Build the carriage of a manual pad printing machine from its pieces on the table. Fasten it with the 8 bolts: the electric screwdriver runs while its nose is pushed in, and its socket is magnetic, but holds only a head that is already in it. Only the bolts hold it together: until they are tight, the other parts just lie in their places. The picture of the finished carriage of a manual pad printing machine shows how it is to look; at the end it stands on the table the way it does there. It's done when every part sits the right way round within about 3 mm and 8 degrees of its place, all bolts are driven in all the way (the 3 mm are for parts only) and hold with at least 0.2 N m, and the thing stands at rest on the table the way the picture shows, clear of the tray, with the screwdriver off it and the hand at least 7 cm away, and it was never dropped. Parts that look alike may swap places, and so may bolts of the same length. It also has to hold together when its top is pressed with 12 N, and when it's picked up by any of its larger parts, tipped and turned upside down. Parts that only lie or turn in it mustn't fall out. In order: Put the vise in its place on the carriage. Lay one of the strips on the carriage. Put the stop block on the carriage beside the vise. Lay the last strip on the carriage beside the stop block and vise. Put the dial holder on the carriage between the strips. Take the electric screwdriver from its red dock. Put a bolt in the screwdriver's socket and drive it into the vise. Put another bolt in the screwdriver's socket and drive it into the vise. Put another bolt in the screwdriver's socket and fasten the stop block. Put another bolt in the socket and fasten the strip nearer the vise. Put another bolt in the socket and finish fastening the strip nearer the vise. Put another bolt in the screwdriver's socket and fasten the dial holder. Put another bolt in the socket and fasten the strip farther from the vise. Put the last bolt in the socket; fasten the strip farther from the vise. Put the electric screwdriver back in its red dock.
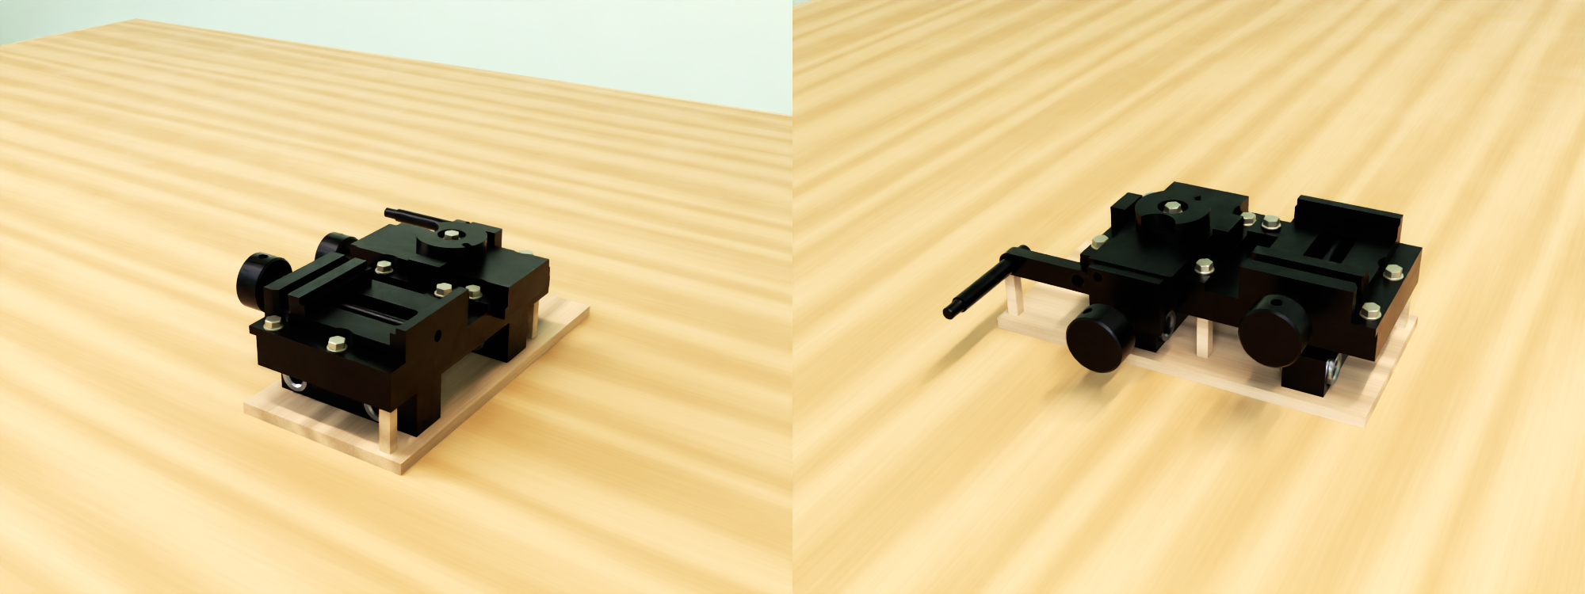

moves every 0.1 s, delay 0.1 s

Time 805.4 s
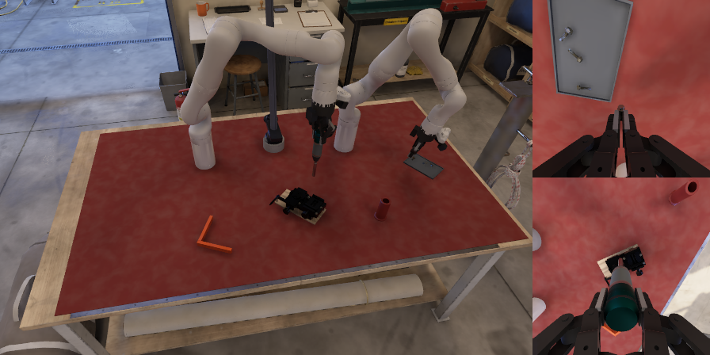C545 R544687487500600500550500413033e469612508 L652755534479597512434495425003e620614524

R505498504 L462494478498532517500
R503499503 L463495478497532518500
R503498503 L463495479495531519500
R502498501 L462495478494529520500
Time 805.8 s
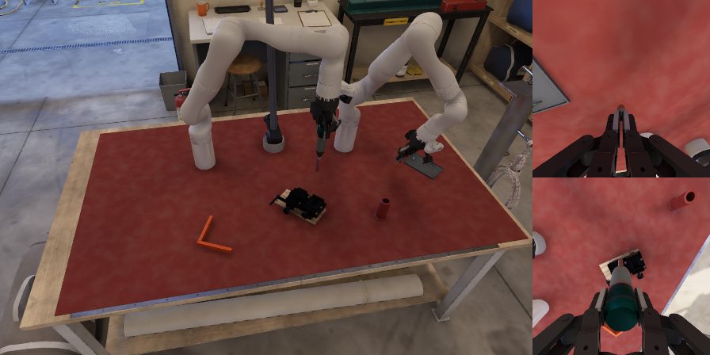C545 R546687489501600500550500413033e470612509 L636752525463590522411473463003e620615520

L463494479492528521500
R500499500 L462495479492528522500e509512487
L462495479490527522500
L462494479489526522500
